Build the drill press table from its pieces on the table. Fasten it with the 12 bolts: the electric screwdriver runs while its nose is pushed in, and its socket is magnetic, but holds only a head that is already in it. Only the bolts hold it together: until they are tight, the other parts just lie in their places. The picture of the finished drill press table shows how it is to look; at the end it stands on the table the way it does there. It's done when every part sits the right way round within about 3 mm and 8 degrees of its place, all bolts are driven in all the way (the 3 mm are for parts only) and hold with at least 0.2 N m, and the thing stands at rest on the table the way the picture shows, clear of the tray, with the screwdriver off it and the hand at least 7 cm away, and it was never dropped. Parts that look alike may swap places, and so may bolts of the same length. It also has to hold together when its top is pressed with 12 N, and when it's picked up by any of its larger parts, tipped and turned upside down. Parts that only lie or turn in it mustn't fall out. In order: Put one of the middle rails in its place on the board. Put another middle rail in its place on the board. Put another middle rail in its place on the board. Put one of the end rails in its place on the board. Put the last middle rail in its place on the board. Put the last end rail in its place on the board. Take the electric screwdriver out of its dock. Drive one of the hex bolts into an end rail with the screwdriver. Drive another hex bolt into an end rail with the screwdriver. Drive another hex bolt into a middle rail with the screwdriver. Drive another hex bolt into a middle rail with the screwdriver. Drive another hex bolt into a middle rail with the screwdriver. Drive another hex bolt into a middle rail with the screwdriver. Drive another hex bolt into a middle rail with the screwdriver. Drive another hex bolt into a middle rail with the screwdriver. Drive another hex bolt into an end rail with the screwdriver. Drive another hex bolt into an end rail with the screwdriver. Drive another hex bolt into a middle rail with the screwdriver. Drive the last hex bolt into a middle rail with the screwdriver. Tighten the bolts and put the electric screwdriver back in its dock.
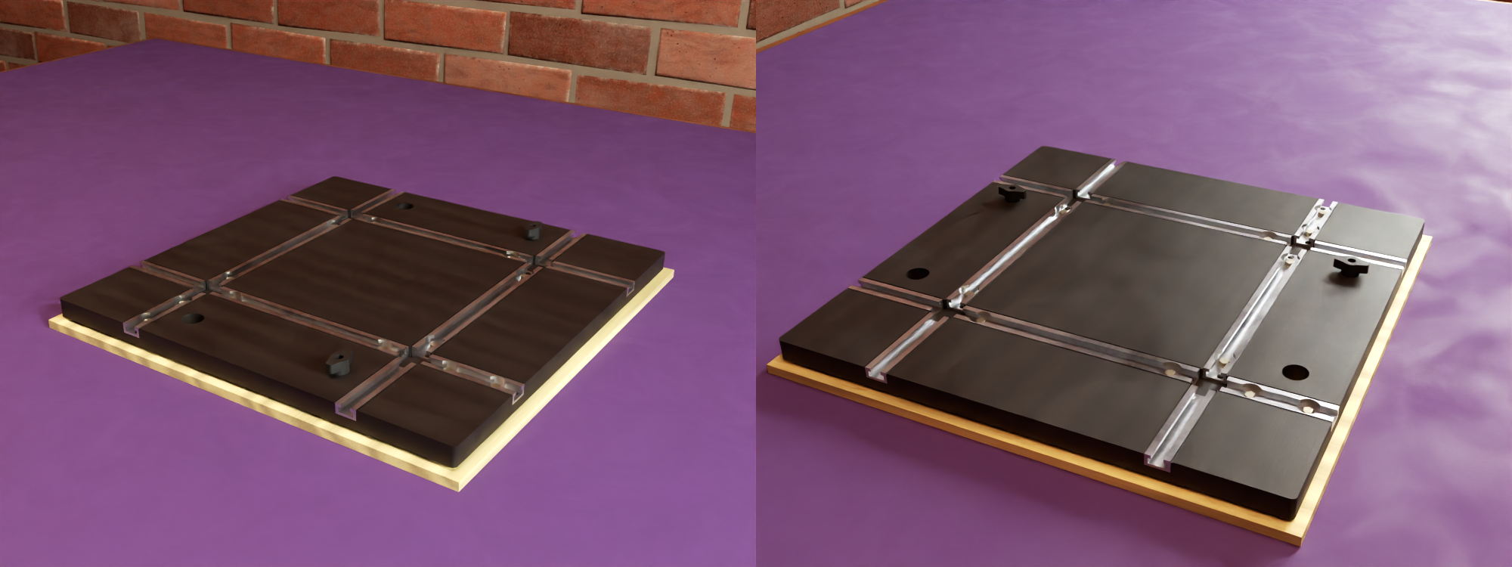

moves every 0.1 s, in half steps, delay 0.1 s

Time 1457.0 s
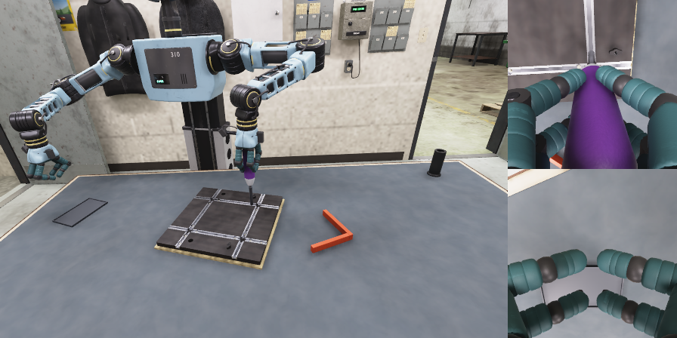C527 R316609462499600499536501593006t519489609i519511609m481511609r481489609e306545537 L492595438499600503533498594007t522510629i519487630m481494628r481510629e547519487

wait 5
Lt497491496i500517492m500511494r500486493
Lt497494498i500512495m500506497r500491496
Lt497497499i500509497m500503499r500495498
Lt497498500i500506498m500501500r500497499
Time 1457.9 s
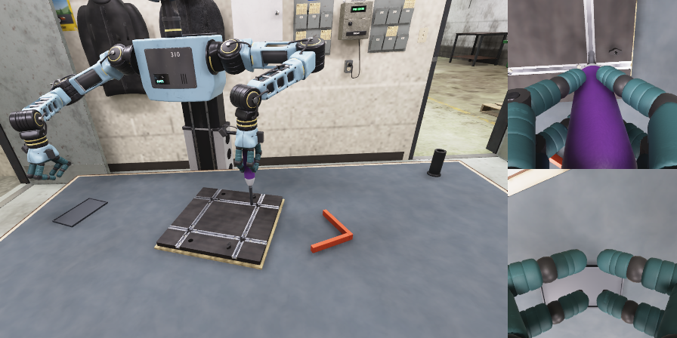C527 R316609462499600499536501593006t519489609i519511609m481511609r481489609e306545537 L492595438499600503533498594008t521511630i519487630m481493628r481510629e547519487

Lt497499500i500505499m500499501r500499500
Lt497499500i500503499m500498501r500499500
Lt498500500m500498501r500501500
Li500502499m500497501
Li500502500
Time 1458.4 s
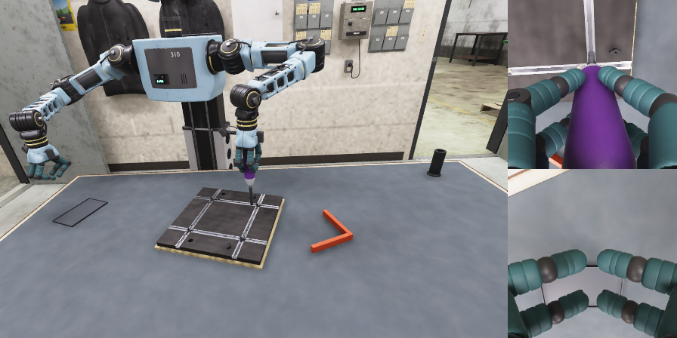C527 R316609462499600499536501593006t519489609i519511609m481511609r481489609e306545537 L492595438499600503533498594010t521512630i519486630m481491629r481511629e547519487

Lt498500500i500501500r500502501
Lm500497501
hold
Lt498499500i500504499m500499501r500499500
Lt498494498i500511496m500506498r500492497
Lt498488495i500519491m500514493r500484492
Lt498487494i500522489m500517491r500482491
Lr500482491
L502500502
L502494502
L502484500
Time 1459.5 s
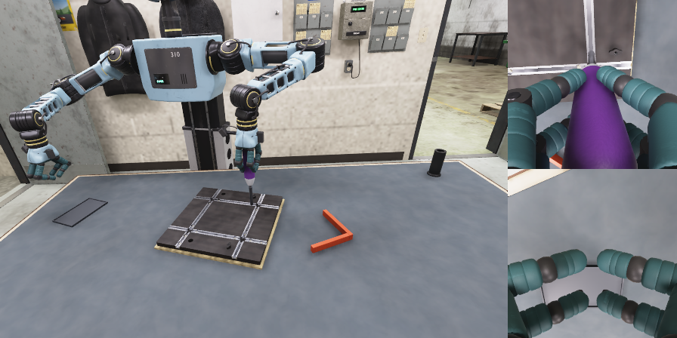C527 R316609462499600499536501593006t519489609i519511609m481511609r481489609e306545537 L492595438499600503533498594007t521511630i519487630m481493628r481509629e547519487

L502474500
L502460500
L500446502
L500450502
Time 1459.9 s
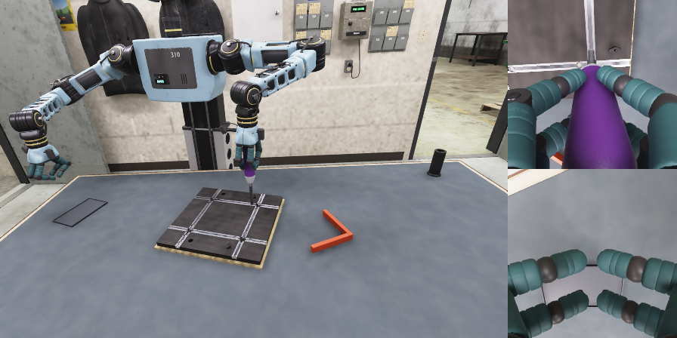C527 R316609462499600500536501593006t519489609i519511609m481511609r481489609e306545537 L493592438499600503533497594007t521511630i519487630m481493628r481509629e547518488

L500460502
hold
L500488502
L500494502
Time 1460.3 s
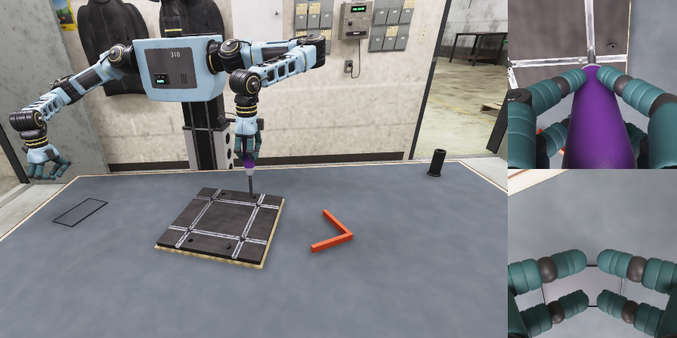C527 R316609462499600499536501593006t519489609i519511609m481511609r481489609e306545537 L492585438499600503533498594007t521511630i519487630m481493628r481509629e548516489

hold
hold
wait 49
L500496500
L496496491
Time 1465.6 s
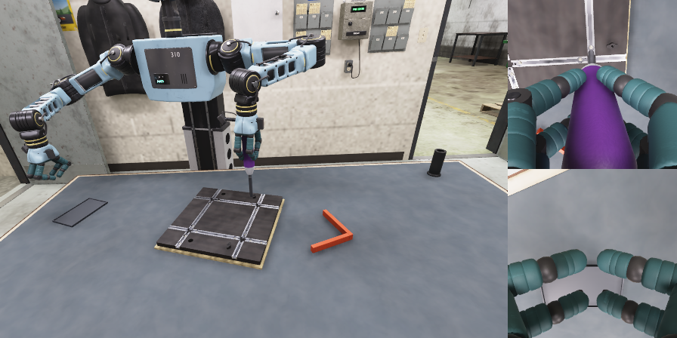C527 R316609462499600499536501593006t519489609i519511609m481511609r481489609e306545537 L492585438499600503533497594007t521511630i519487630m481493628r481509629e548516489

L492496478
L486496458500502500500
L480494441
L474492421498502500500
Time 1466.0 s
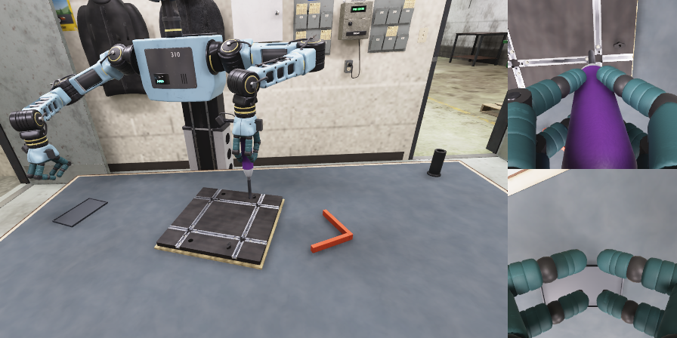C527 R316609462499600499536501593006t519489609i519511609m481511609r481489609e306545537 L491585433499600503533497594007t521511630i519487630m481493628r481509629e547519486

L471492406498504500500e457546423
L469494395
L468496391498504500500
L469502395
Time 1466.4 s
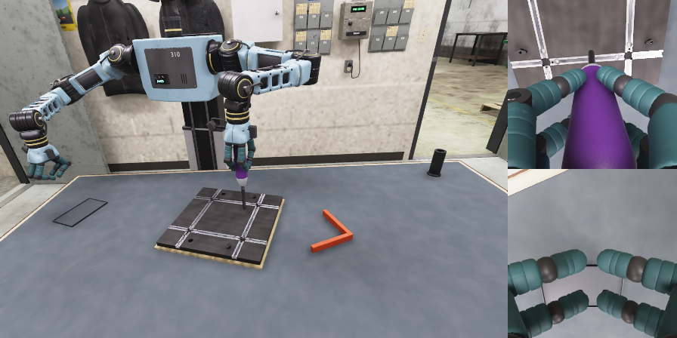C527 R316609462499600499536501593006t519489609i519511609m481511609r481489609e306545537 L486584417499600504535497594007t521511630i519487630m481493628r481509629e540527474

L469508404498504500500
L476518421
L482524441
L489526463496502499500
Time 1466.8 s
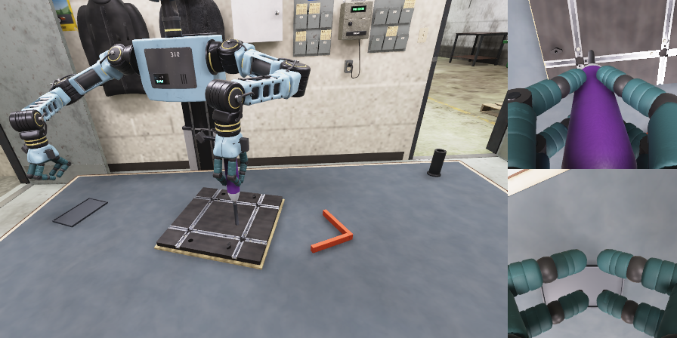C527 R316609462499600499536501593006t519489609i519511609m481511609r481489609e306545537 L482586402499600504537496593007t521511630i519487630m481493628r481509629e529533462

L492524480
L496520491
L496516497498500502500m500515492
L500510502
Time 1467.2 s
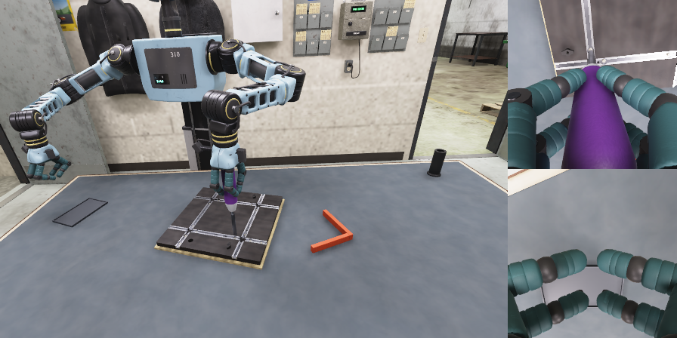C527 R316609462499600499536501593006t519489609i519511609m481511609r481489609e306545537 L480591398499600503537498593007t521511630i519487630m481493628r481509629e525535459

hold
hold
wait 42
L502500502
L501502504
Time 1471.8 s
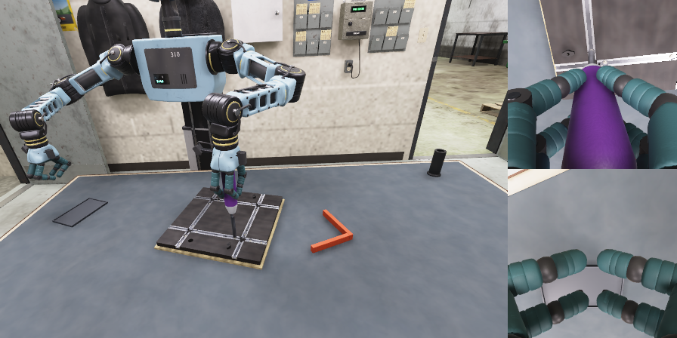C527 R316609462499600499536501593006t519489609i519511609m481511609r481489609e306545537 L480592398498600503537498593007t521511630i519487630m481493628r481509629e525535459

L501504504
L499504504
L500504502
L500504502
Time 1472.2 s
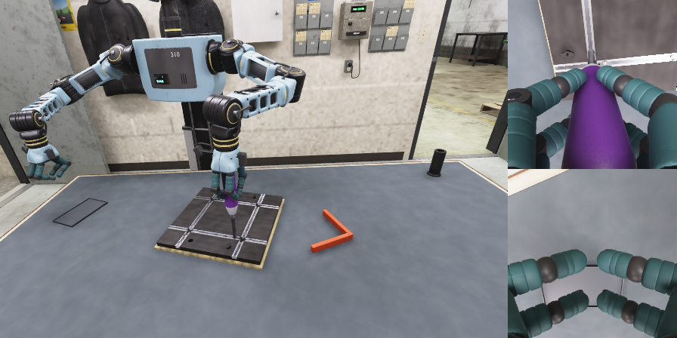C527 R316609462499600499536501593006t519489609i519511609m481511609r481489609e306545537 L480593398498600503537498593007t521511630i519487630m481493628r481509629e525536459

L500504502
L499506504
L501508504
L502512502
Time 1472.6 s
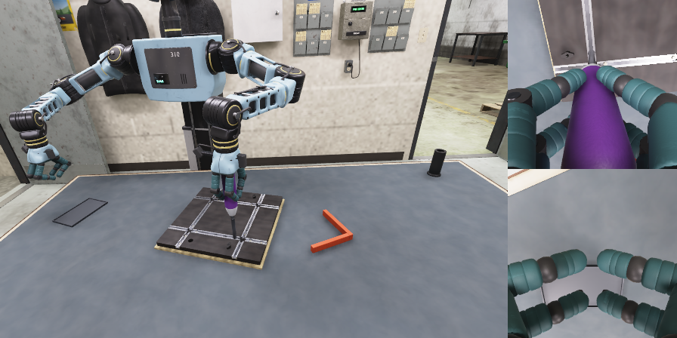C527 R316609462499600499536501593006t519489609i519511609m481511609r481489609e306545537 L480594398498600503537498593007t521511630i519487630m481493628r481509629e525536459

L502512500
L500510500
L500508502
hold
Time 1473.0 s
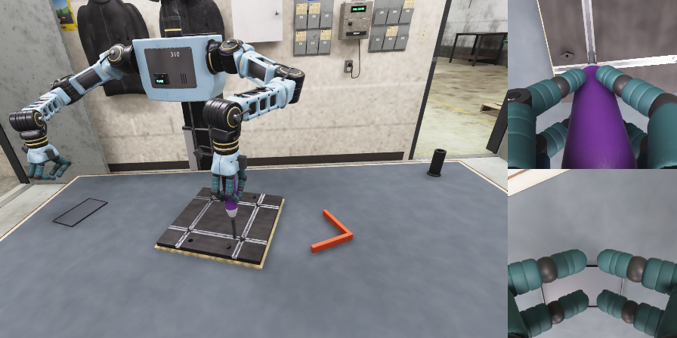C527 R316609462499600499536501593006t519489609i519511609m481511609r481489609e306545537 L480595398498600503537498593007t522510629i519487630m481495628r481510629e525536459

hold
hold
hold
hold
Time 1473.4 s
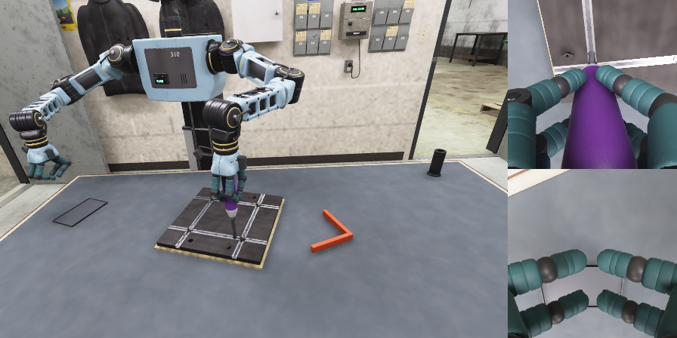C527 R316609462499600499536501593006t519489609i519511609m481511609r481489609e306545537 L480595398498600503537498593007t522510629i519487630m481494628r481510629e525537459

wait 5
Lt497492496i500516493m500509495r500488494
Lt497495498i500511495m500505497r500492496
Lt497497499i500508497m500502499r500495498
Lt497498500i500506498m500501500r500497499
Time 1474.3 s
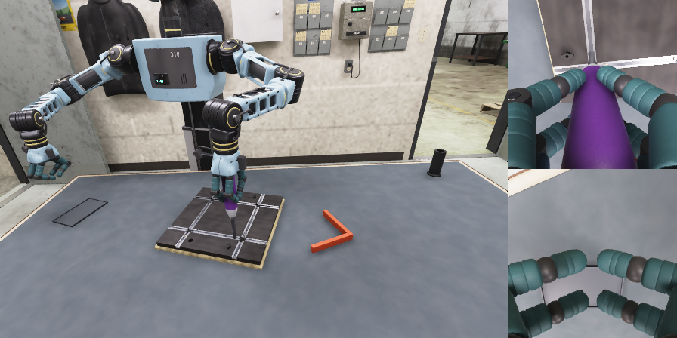C527 R316609462499600499536501593006t519489609i519511609m481511609r481489609e306545537 L480595398498600503537498593008t521511629i519487630m481493628r481510629e525537459

Lt497499500i500504499m500499501r500499500
Lt497499500i500503499m500498501
L502506502t497499500m500497501r500501500
Lt498500500i500502499
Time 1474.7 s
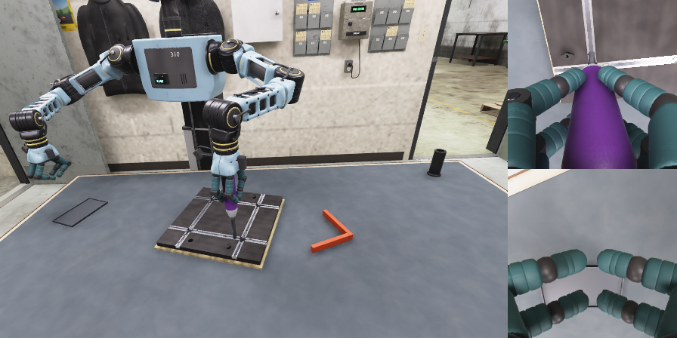C527 R316609462499600499536501593006t519489609i519511609m481511609r481489609e306545537 L480595398498600503537498593009t521512630i519487630m481492629r481510629e525537459

Li500501500m500497501r500502501
Lm500496501
Lt498500500
hold
Lt498497499i500507498m500502500r500497499
Lt498492497i500514494m500509496r500489495
Lt498487494i500522489m500517492r500482491
Lr500482491
L502504502
